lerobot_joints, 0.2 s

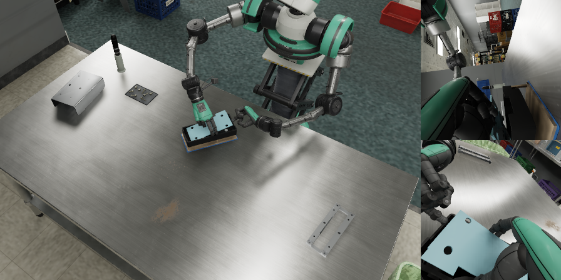R joints 84 43 -82 77 104 -54 -22, 593 -122 85, -16 12 -98, 62 79 0, 81, tips 15 1 125, 24 97 126, 6 98 126, -10 43 56, -22 42 51. L joints 39 16 -28 83 100 -76 -135, 518 -45 95, 43 -77 -46, 78 58 -25, 0, tips 21 -44 81, 17 -47 124, 7 -43 74, -10 -41 66, -22 -39 59. Torso joints 209. Base. Camera 1531 500 1349, -53 -35 -77, -55 84 -1
{"right_j1.pos": 84.2, "right_j2.pos": 42.6, "right_j3.pos": -81.7, "right_j4.pos": 77.2, "right_j5.pos": 104.0, "right_j6.pos": -54.2, "right_j7.pos": -22.4, "right_grip.pos": 85, "right_thumb_x.pos": 14.8, "right_thumb_y.pos": 1.1, "right_thumb_z.pos": 125.3, "right_index_x.pos": 23.8, "right_index_y.pos": 96.9, "right_index_z.pos": 125.6, "right_middle_x.pos": 6.1, "right_middle_y.pos": 97.7, "right_middle_z.pos": 125.8, "right_ring_x.pos": -10.4, "right_ring_y.pos": 43.2, "right_ring_z.pos": 56.0, "right_little_x.pos": -22.0, "right_little_y.pos": 41.7, "right_little_z.pos": 51.1, "left_j1.pos": 39.0, "left_j2.pos": 16.2, "left_j3.pos": -28.1, "left_j4.pos": 82.8, "left_j5.pos": 100.4, "left_j6.pos": -75.9, "left_j7.pos": -134.5, "left_grip.pos": 0, "left_thumb_x.pos": 20.7, "left_thumb_y.pos": -44.4, "left_thumb_z.pos": 80.8, "left_index_x.pos": 17.4, "left_index_y.pos": -47.3, "left_index_z.pos": 124.1, "left_middle_x.pos": 6.6, "left_middle_y.pos": -43.4, "left_middle_z.pos": 73.9, "left_ring_x.pos": -9.9, "left_ring_y.pos": -40.5, "left_ring_z.pos": 66.3, "left_little_x.pos": -22.2, "left_little_y.pos": -38.5, "left_little_z.pos": 59.2, "t1.pos": 208.6, "forward.pos": 0.0, "left.pos": 0.0, "turn_left.pos": 0.0}

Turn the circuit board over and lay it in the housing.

{"right_j1.pos": 84.2, "right_j2.pos": 42.6, "right_j3.pos": -81.7, "right_j4.pos": 77.3, "right_j5.pos": 104.0, "right_j6.pos": -54.2, "right_j7.pos": -22.5, "right_grip.pos": 69, "right_thumb_x.pos": 15.8, "right_thumb_y.pos": 16.2, "right_thumb_z.pos": 126.0, "right_index_x.pos": 22.9, "right_index_y.pos": 87.9, "right_index_z.pos": 126.6, "right_middle_x.pos": 6.0, "right_middle_y.pos": 91.4, "right_middle_z.pos": 125.9, "right_ring_x.pos": -10.6, "right_ring_y.pos": 43.5, "right_ring_z.pos": 55.9, "right_little_x.pos": -21.6, "right_little_y.pos": 41.7, "right_little_z.pos": 51.1, "left_j1.pos": 39.4, "left_j2.pos": 15.7, "left_j3.pos": -28.3, "left_j4.pos": 82.0, "left_j5.pos": 100.3, "left_j6.pos": -75.9, "left_j7.pos": -134.9, "left_grip.pos": 0, "left_thumb_x.pos": 20.4, "left_thumb_y.pos": -44.6, "left_thumb_z.pos": 80.6, "left_index_x.pos": 17.4, "left_index_y.pos": -47.4, "left_index_z.pos": 124.1, "left_middle_x.pos": 6.6, "left_middle_y.pos": -43.5, "left_middle_z.pos": 74.1, "left_ring_x.pos": -9.9, "left_ring_y.pos": -40.5, "left_ring_z.pos": 66.4, "left_little_x.pos": -22.6, "left_little_y.pos": -38.5, "left_little_z.pos": 59.1, "t1.pos": 208.6, "forward.pos": 0.0, "left.pos": -0.2, "turn_left.pos": 0.0}
